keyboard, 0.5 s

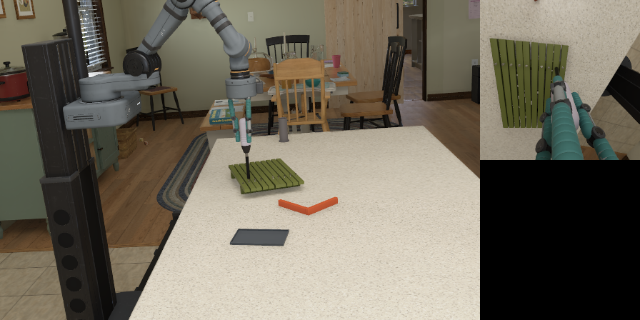R -19 436 1834, 0 100 0, -51 0 -86, 33. Base. Camera 631, -2 27 96, 100 8 0

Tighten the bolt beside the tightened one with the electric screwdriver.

> f5 w1 x33
